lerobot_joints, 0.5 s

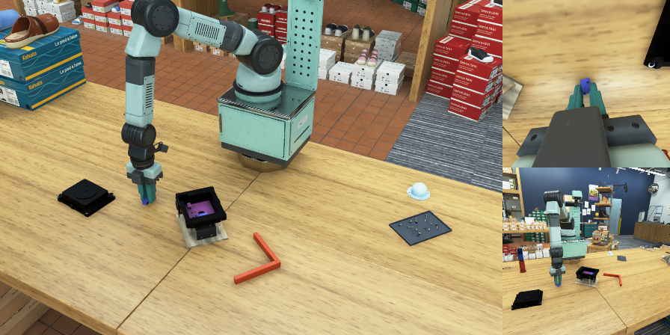R joints 29 57 7 112 -26 13 -5, 394 -200 19, 0 0 -100, 10 -100 0, 16. Camera 1320 669 973, -72 -40 -57, -48 88 0
{"j1.pos": 29.0, "j2.pos": 56.7, "j3.pos": 7.1, "j4.pos": 111.5, "j5.pos": -26.3, "j6.pos": 13.5, "j7.pos": -5.3, "grip.pos": 17}

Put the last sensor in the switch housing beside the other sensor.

{"j1.pos": 29.0, "j2.pos": 46.7, "j3.pos": 13.1, "j4.pos": 115.3, "j5.pos": -27.7, "j6.pos": 20.7, "j7.pos": -10.8, "grip.pos": 0}
